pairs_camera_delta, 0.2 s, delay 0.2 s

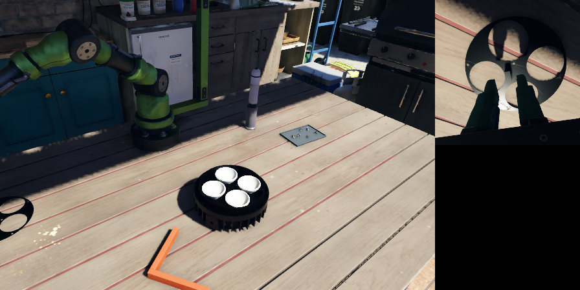R -547 145 718, -3 83 55, 30 -52 80, 26. Camera 590, 4 -83 -55

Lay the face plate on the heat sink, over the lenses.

position x=+0 y=+10 z=+6
